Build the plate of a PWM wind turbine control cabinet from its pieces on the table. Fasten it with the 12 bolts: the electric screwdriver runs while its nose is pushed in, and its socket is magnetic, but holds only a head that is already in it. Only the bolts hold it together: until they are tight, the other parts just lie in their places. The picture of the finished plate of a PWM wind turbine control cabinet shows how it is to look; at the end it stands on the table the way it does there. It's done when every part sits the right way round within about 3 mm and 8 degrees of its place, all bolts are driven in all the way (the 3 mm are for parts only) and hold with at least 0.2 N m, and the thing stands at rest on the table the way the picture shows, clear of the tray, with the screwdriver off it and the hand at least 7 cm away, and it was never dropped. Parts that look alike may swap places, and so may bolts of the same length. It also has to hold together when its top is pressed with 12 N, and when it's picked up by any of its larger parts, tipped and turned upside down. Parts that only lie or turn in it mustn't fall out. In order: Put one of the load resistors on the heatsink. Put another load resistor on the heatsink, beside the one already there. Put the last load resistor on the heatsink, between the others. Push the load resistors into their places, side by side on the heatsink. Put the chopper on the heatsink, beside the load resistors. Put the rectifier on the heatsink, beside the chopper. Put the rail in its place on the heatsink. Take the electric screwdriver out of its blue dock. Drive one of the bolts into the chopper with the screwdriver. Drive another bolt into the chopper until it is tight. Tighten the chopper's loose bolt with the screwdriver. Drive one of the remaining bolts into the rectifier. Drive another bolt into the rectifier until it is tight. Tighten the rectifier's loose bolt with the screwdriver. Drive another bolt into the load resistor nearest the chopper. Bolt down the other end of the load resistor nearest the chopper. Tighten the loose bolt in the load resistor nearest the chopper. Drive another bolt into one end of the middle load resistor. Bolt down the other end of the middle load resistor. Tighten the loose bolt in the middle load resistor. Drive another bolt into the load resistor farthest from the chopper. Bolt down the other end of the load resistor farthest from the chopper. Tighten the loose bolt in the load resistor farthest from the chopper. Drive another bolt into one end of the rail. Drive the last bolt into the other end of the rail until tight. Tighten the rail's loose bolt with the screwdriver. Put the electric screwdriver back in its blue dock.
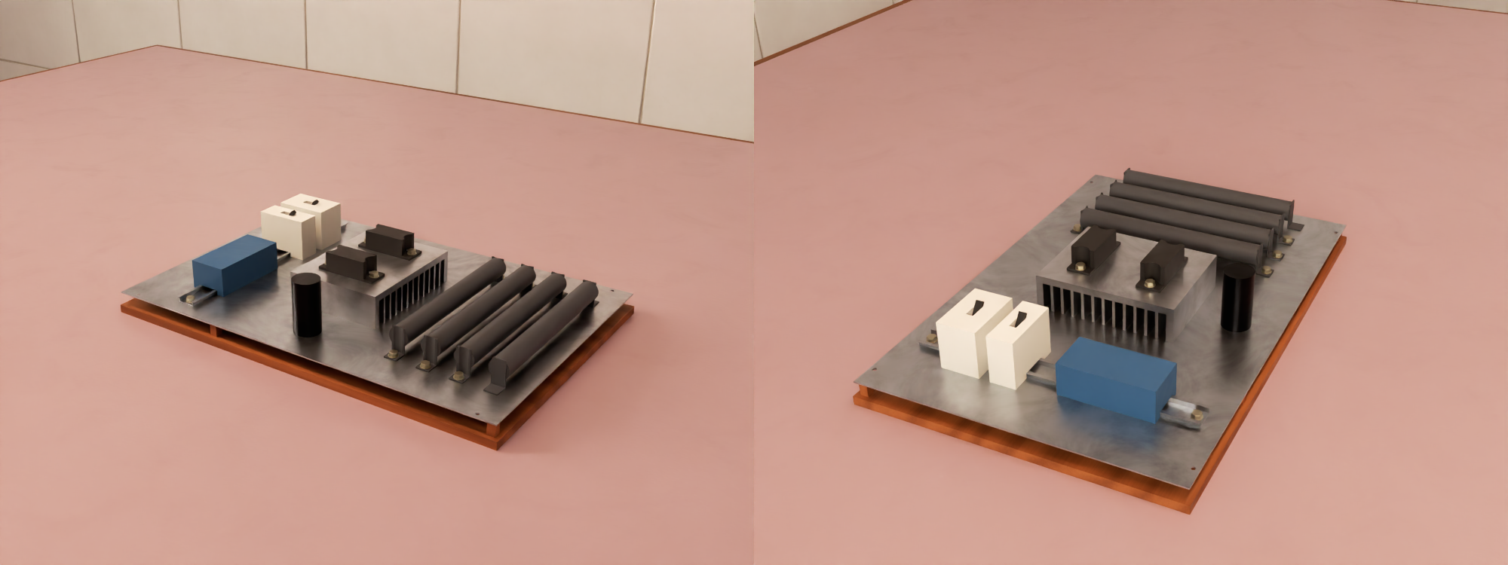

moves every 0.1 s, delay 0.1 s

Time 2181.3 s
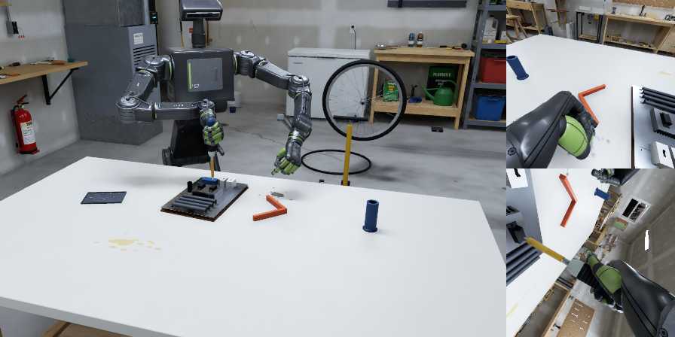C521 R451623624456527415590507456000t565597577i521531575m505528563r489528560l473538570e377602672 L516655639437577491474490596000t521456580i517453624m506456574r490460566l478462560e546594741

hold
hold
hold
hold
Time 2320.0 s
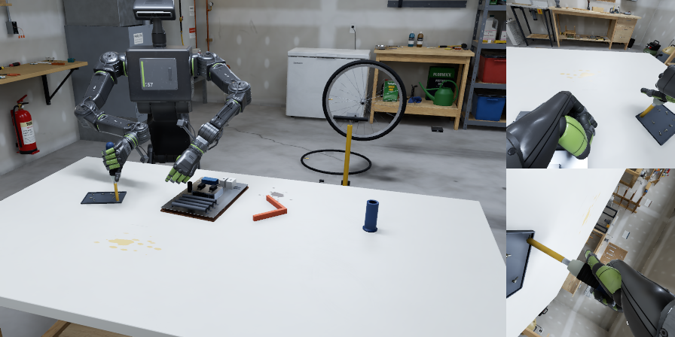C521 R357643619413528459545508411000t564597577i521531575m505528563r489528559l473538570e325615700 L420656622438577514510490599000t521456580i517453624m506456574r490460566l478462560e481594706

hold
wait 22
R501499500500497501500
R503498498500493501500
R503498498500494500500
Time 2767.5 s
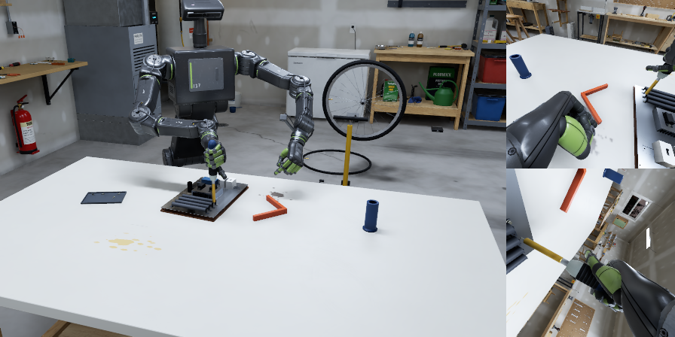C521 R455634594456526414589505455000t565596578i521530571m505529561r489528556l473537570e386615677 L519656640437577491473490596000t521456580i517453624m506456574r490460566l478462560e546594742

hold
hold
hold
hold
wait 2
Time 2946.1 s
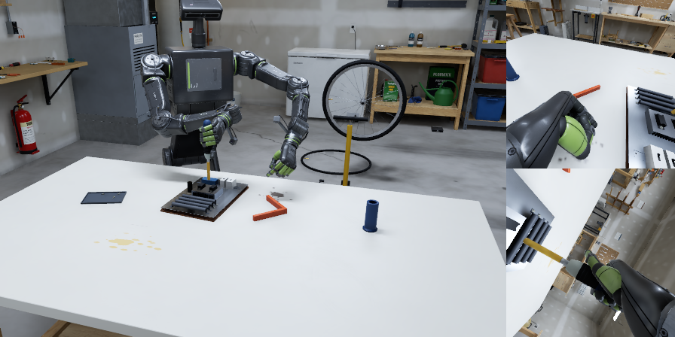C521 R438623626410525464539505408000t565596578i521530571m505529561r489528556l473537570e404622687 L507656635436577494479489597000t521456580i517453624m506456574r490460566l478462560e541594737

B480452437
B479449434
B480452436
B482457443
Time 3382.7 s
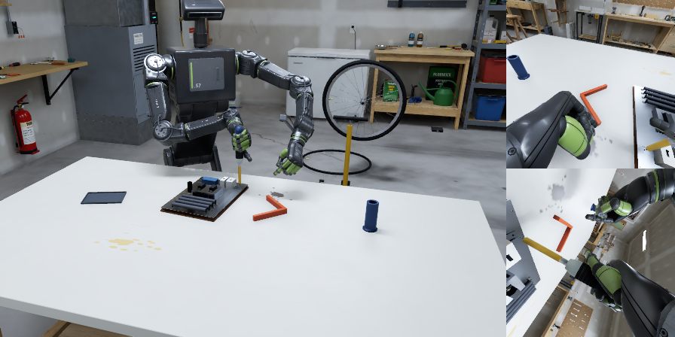C521 R476634637455526415589505454000t565596578i521530570m505529560r489528555l473537570e404634697 L518656639437577491474490596000t521456580i517453624m506456574r490460566l478462560e547594740

hold
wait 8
R499499501
R498502500
R498505499
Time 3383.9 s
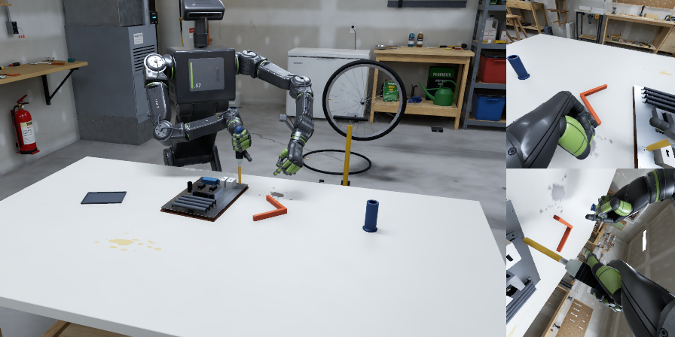C521 R476634637455526415589505454000t565596578i521530570m505529560r489528555l473537570e404634697 L518656639437577491474490596000t521456580i517453624m506456574r490460566l478462560e547594740

R499505499
R499503500
R499501501
R499501502
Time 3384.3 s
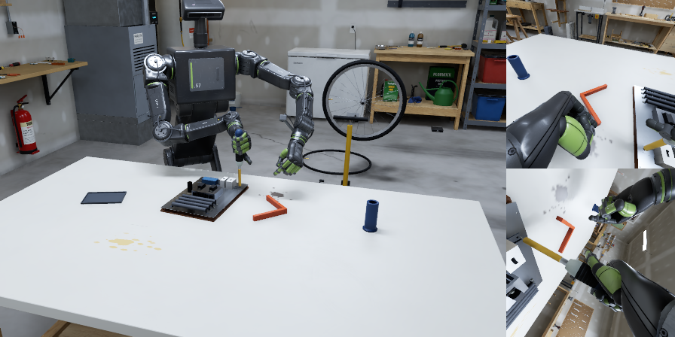C521 R476637637455526415589505454000t565596578i521530570m505529560r489528555l473537570e403635697 L518656639437577491474490596000t521456580i517453624m506456574r490460566l478462560e547594740

hold
R499500501
hold
hold
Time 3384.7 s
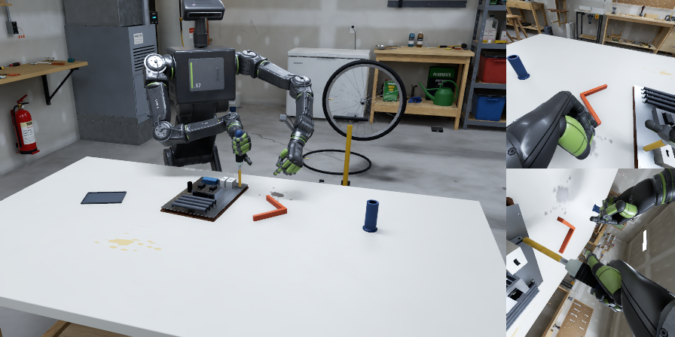C521 R476637637455526415589505454000t565596578i521530570m505529560r489528555l473537570e403635697 L518656639437577491474490596000t521456580i517453624m506456574r490460566l478462560e547594740

hold
hold
hold
hold
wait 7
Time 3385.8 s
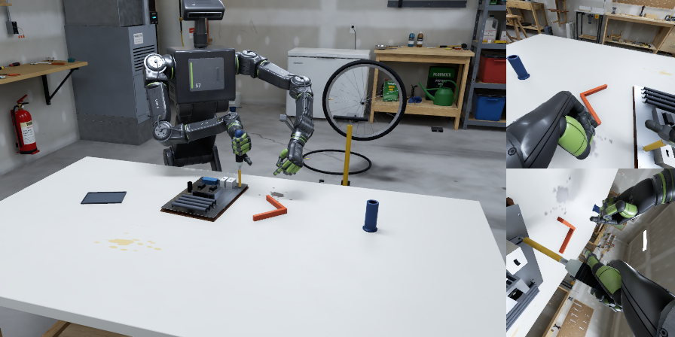C521 R476637637455526415589505454000t565597578i521530570m505529560r489528555l473537570e403635697 L518656639437577491474490596000t521456580i517453624m506456574r490460566l478462560e547594740

hold
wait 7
R498498501
R497498501
R497498501
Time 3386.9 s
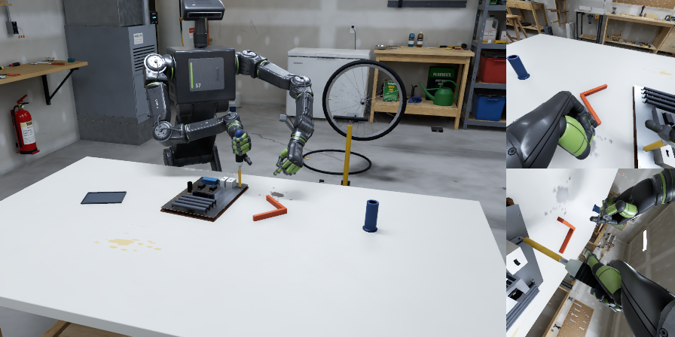C521 R476637637455526415589505454000t565597578i521530570m505529560r489528555l473537570e403635697 L518656639437577491474490596000t521456580i517453624m506456574r490460566l478462560e547594740

R497498501
hold
hold
R499499501
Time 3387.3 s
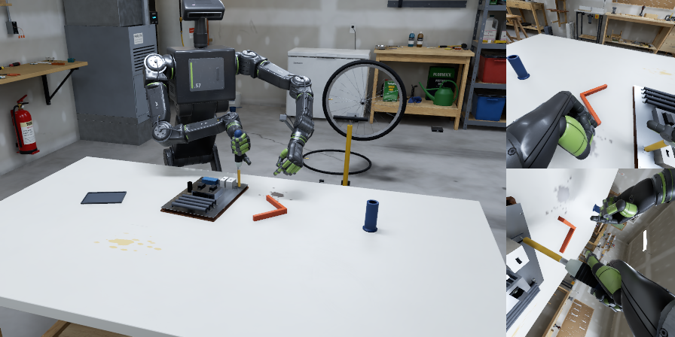C521 R475637637455526415589505454000t565597578i521530570m505529560r489528555l473537570e403635697 L518656639437577491474490596000t521456580i517453624m506456574r490460566l478462560e547594740

hold
R499499500
hold
hold
hold
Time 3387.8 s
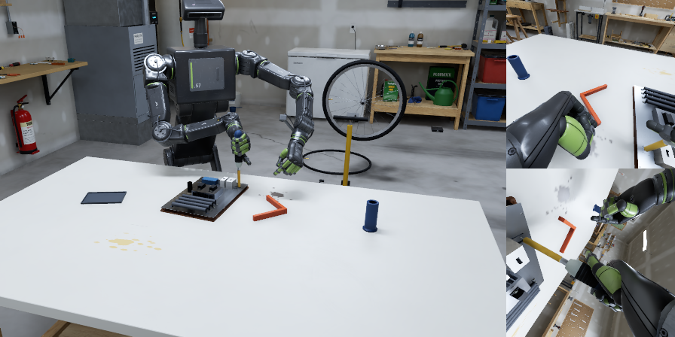C521 R475637637455526415589505454000t565597578i521530570m505529560r489528555l473537570e403635697 L518656639437577491474490596000t521456580i517453624m506456574r490460566l478462560e547594740

R500498501
hold
R499498502
hold
R498499501
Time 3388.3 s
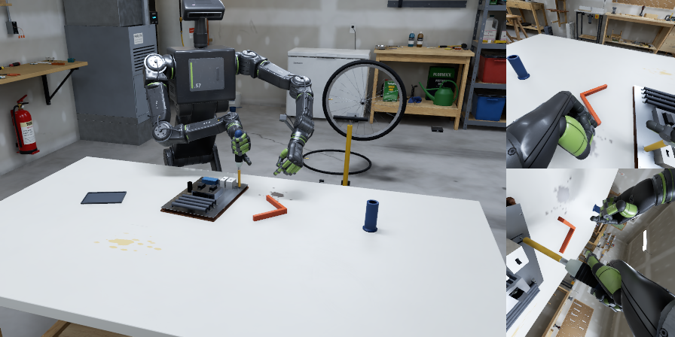C521 R475637637455526415589505454000t565597578i521530570m505529560r489528555l473537570e403635698 L518656639437577491474490596000t521456580i517453624m506456574r490460566l478462560e547594740

R498499501
hold
R498498500
hold
R499498500
hold
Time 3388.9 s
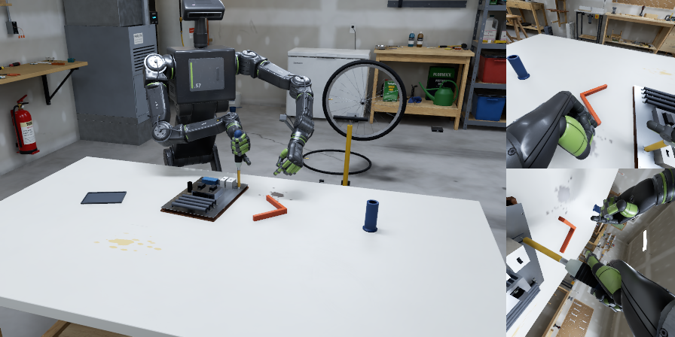C521 R475637637455526415589505454000t565597578i521530570m505529560r489528555l473537570e403635698 L518656639437577491474490596000t521456580i517453624m506456574r490460566l478462560e547594740

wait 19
R499499501
R499500501
R499500500
hold
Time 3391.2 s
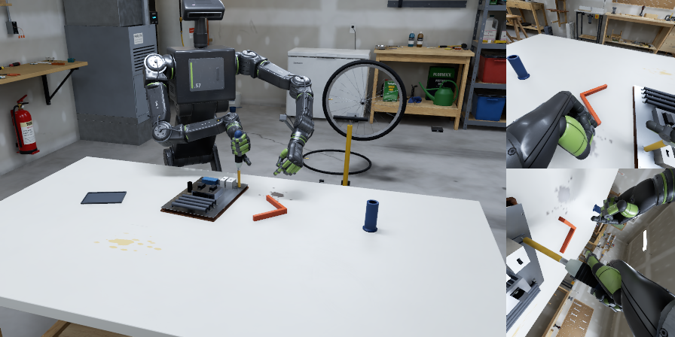C521 R475638637455526415589505454000t565597578i521530570m505529560r489528555l473537570e403635698 L518656639437577491474490596000t521456580i517453624m506456574r490460566l478462560e547594740

hold
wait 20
R498499501
hold
hold
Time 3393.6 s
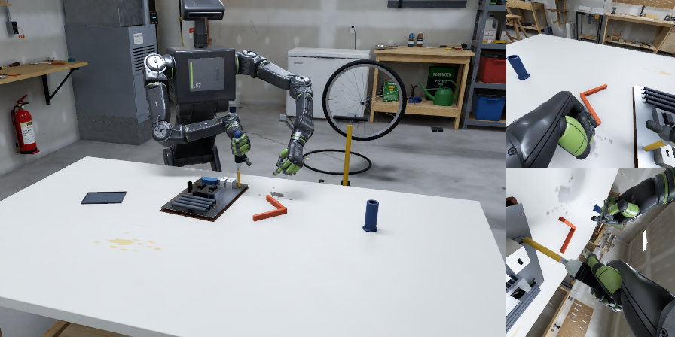C521 R475638637455526415589505454000t565597578i521530570m505529560r489528555l473537570e403635698 L518656639437577491474490596000t521456580i517453624m506456574r490460566l478462560e547594740

R499498501
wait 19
R499499501
R498500501
hold
R499499500
hold
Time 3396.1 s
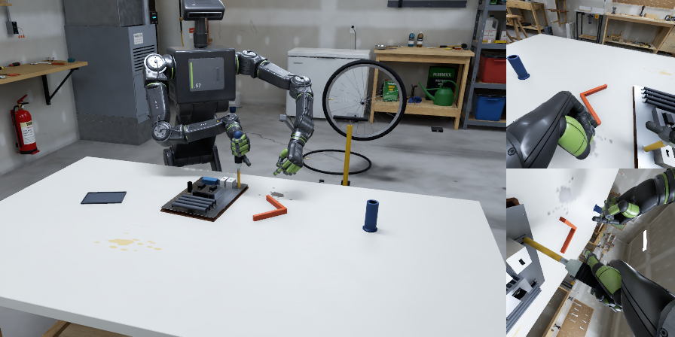C521 R475638637455526415589505454000t565597578i521530570m505529560r489528555l473537570e402636698 L518656639437577491474490596000t521456580i517453624m506456574r490460566l478462560e547594740

R500499500
hold
R499499501
hold
R498499502
hold
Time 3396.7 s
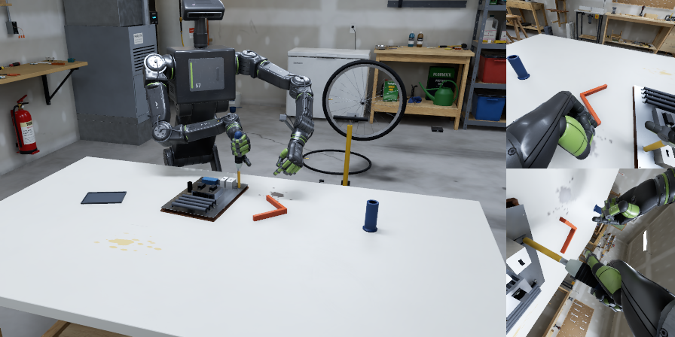C521 R475639637455526415589505454000t565597578i521530570m505529560r489528555l473537570e403636698 L518656639437577491474490596000t521456580i517453624m506456574r490460566l478462560e547594740

hold
R498499500
hold
hold
hold
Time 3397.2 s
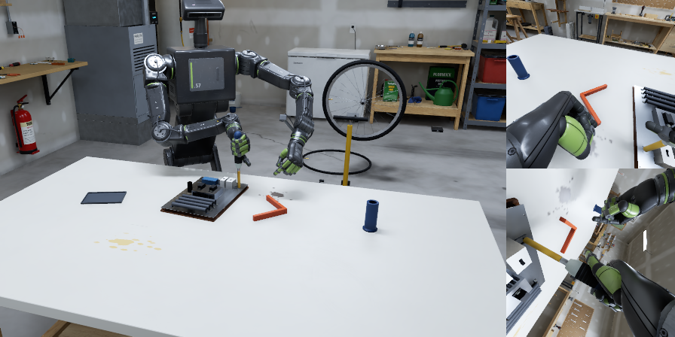C521 R475639637455526415589505454000t565597578i521530570m505529560r489528555l473537570e402636698 L518656639437577491474490596000t521456580i517453624m506456574r490460566l478462560e547594740

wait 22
R499500500
R499501500
R499502500
R499503500
R499504500
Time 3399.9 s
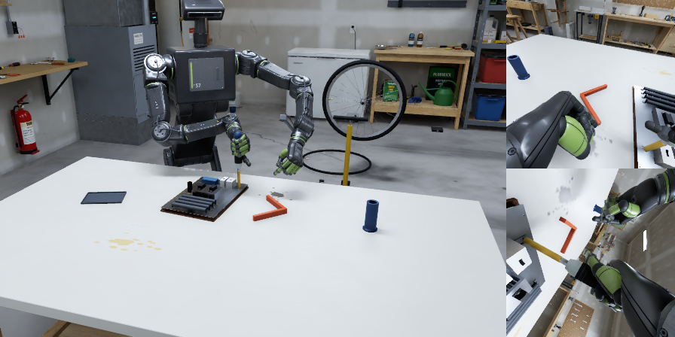C521 R475639637455526415589505454000t565597578i521530570m505529560r489528555l473537570e402636698 L518656639437577491474490596000t521456580i517453624m506456574r490460566l478462560e547594740

hold
hold
hold
hold
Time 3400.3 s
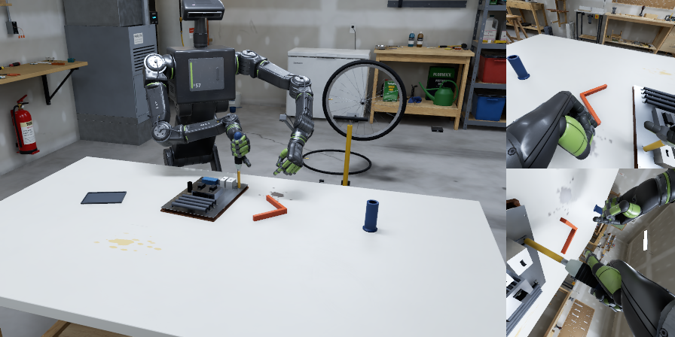C521 R475639637455527415589505454000t565597578i521530570m505529560r489528555l473537570e402636698 L518656639437577491474490596000t521456580i517453624m506456574r490460566l478462560e547594740

R499503500
hold
hold
R499503501
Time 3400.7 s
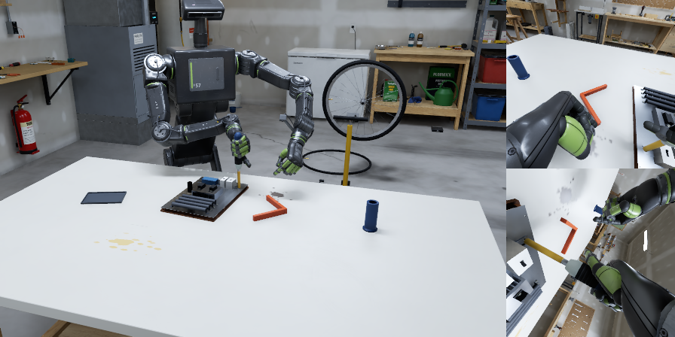C521 R475640636455527415589505454000t565597578i521530570m505529560r489528555l473537570e402636698 L518656639437577491474490596000t521456580i517453624m506456574r490460566l478462560e547594740

hold
hold
R498503500
hold
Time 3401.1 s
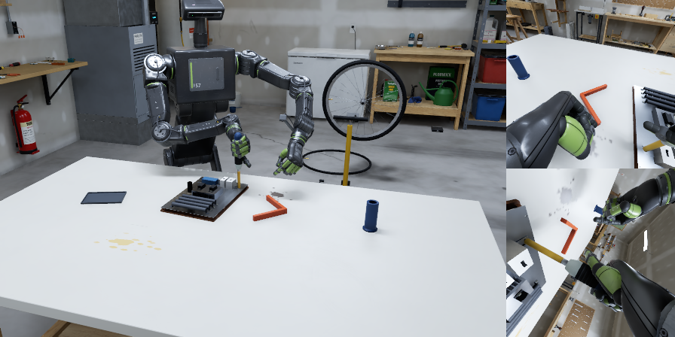C521 R475640636455527415589505454000t565597578i521530570m505529560r489528555l473537570e402636698 L518656639437577491474490596000t521456580i517453624m506456574r490460566l478462560e547594740

hold
hold
hold
R498503500
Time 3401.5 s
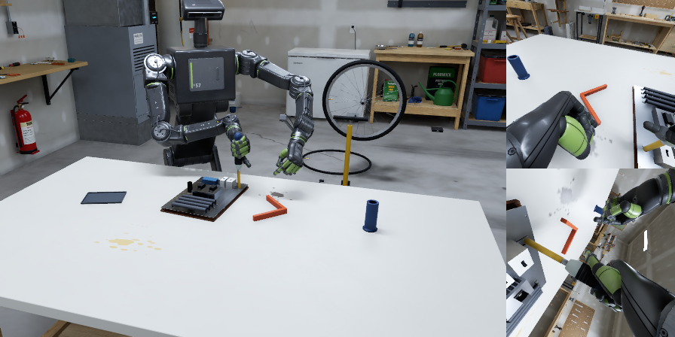C521 R475640636455527415589505454000t565597578i521530570m505529560r489528555l473537570e402636698 L518656639437577491474490596000t521456580i517453624m506456574r490460566l478462560e547594740

hold
hold
R499503501
hold
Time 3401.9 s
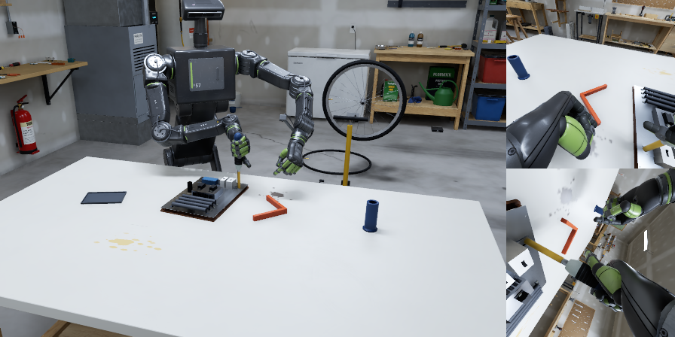C521 R475640636455527415589505454000t565597578i521530570m505529560r489528555l473537570e402636698 L518656639437577491474490596000t521456580i517453624m506456574r490460566l478462560e547594740

hold
hold
hold
R499503501
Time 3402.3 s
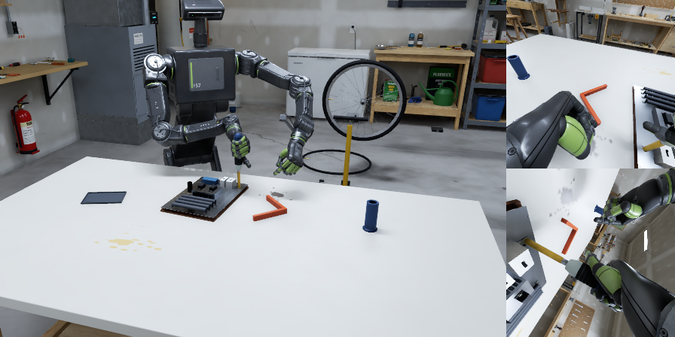C521 R475640636455527415589505454000t565597578i521530570m505529560r489528555l473537570e402636698 L518656639437577491474490596000t521456580i517453624m506456574r490460566l478462560e547594740

hold
hold
hold
hold
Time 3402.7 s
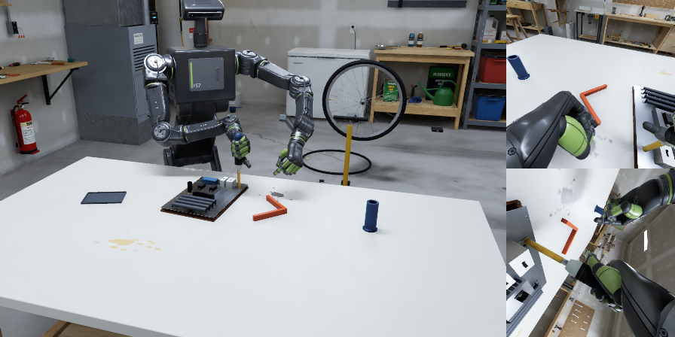C521 R475640636455527415589505454000t565597578i521530570m505529560r489528555l473537570e402636698 L518656639437577491474490596000t521456580i517453624m506456574r490460566l478462560e547594740

hold
hold
hold
hold
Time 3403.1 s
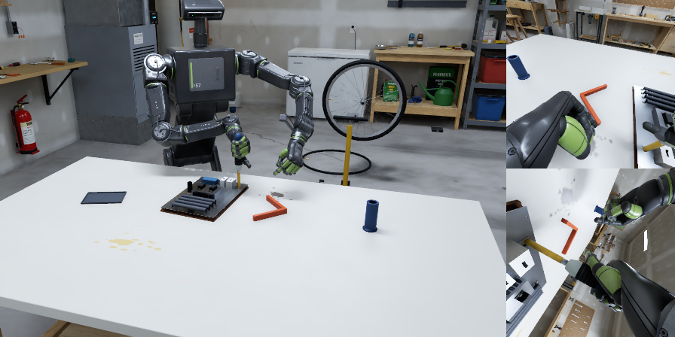C521 R475640636455527415589505454000t565597578i521530570m505529560r489528555l473537570e402636698 L518656639437577491474490596000t521456580i517453624m506456574r490460566l478462560e547594740

hold
hold
hold
hold
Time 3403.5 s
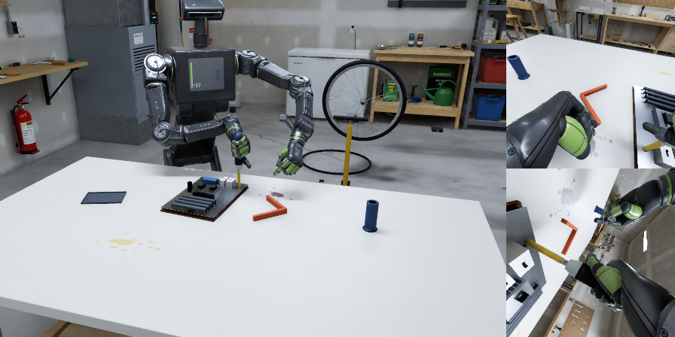C521 R475640636455527415589505455000t565596578i521531571m505529561r489529556l473537570e402636698 L518656639437577491474490596000t521456580i517453624m506456574r490460566l478462560e547594740

Ri500500496
hold
hold
hold
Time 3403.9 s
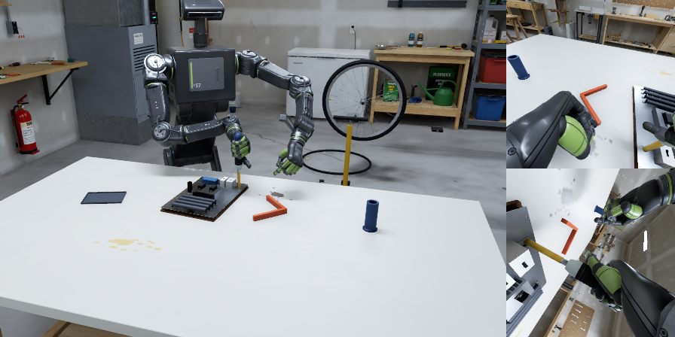C521 R475640636455527415589505454000t565596578i521531570m505529560r489528555l473537570e402636698 L518656639437577491474490596000t521456580i517453624m506456574r490460566l478462560e547594740

hold
hold
hold
hold
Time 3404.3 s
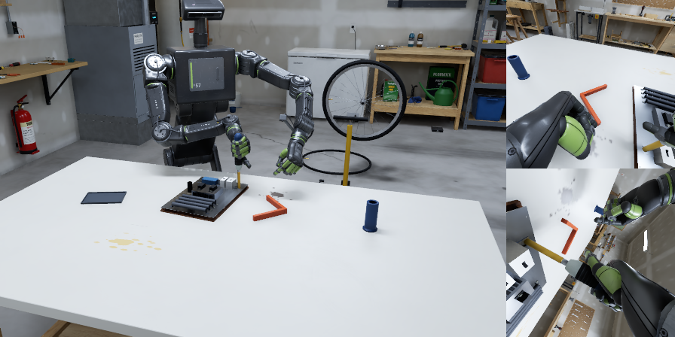C521 R475640636455527415589505454000t565596578i521531570m505529560r489528555l473537570e402636698 L518656639437577491474490596000t521456580i517453624m506456574r490460566l478462560e547594740

hold
hold
hold
hold
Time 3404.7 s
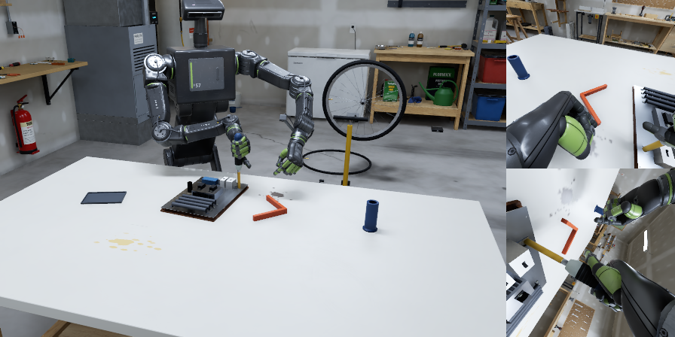C521 R475640636455527415589505454000t565596578i521531570m505529560r489528555l473537570e402636698 L518656639437577491474490596000t521456580i517453624m506456574r490460566l478462560e547594740

hold
hold
hold
hold
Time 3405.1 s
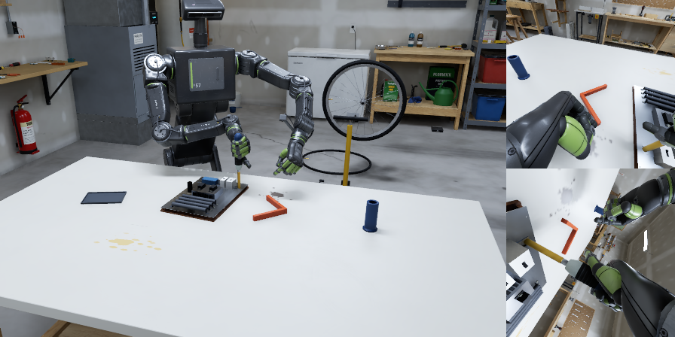C521 R475640636455527415589505454000t565596578i521531570m505529560r489528555l473537570e402636698 L518656639437577491474490596000t521456580i517453624m506456574r490460566l478462560e547594740

hold
R498502501
R498498501
R499494502
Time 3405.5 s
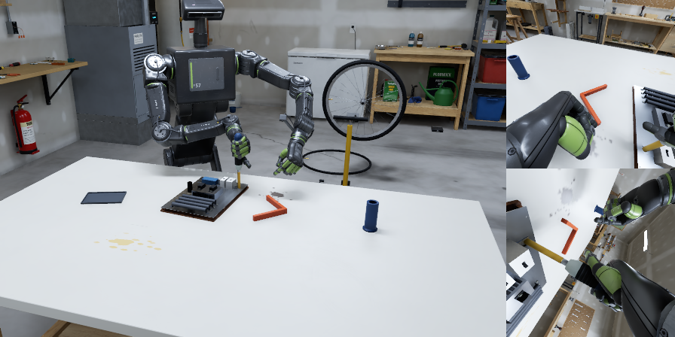C521 R475640636455527415589505454000t565596578i521531570m505529560r489528555l473537570e402636698 L518656639437577491474490596000t521456580i517453624m506456574r490460566l478462560e547594740

R499494502
R500493503
R500492503
R499493502
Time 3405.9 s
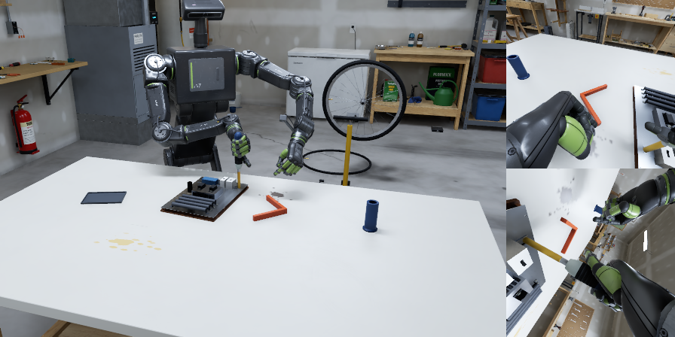C521 R475639637454526415589505454000t565596578i521531570m505529560r489528555l473537570e403636698 L518656639437577492474489596000t521456580i517453624m506456574r490460566l478462560e547594740

R499494501
R499493500
R499489500e502495494
R499487501
